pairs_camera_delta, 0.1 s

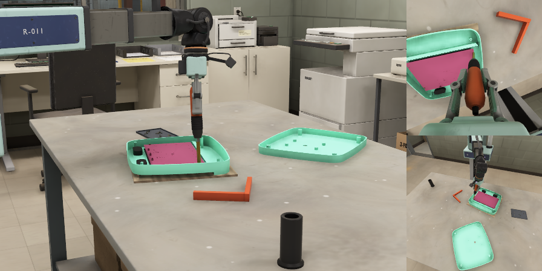R -17 -72 1569, 2 100 7, 5 7 -100, 30. Base. Camera 473, -1 -97 -23

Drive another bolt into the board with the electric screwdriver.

position x=+1 y=+8 z=+12 rotation rx=-0.2 ry=-0.4 rz=-0.6 grip=-10 | base forward=+0 left=+0 turn_left=+0.0
